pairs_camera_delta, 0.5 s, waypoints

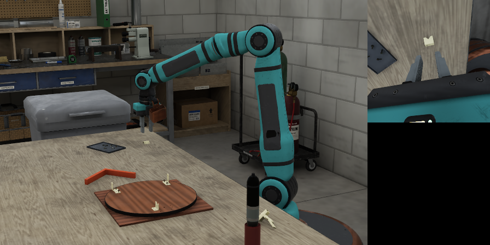R -163 30 2392, -2 96 29, 89 -11 45, 28. Camera 644, -2 -97 -23

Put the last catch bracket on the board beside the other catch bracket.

position x=-2 y=+26 z=+25 rotation rx=-0.1 ry=+0.0 rz=-0.1
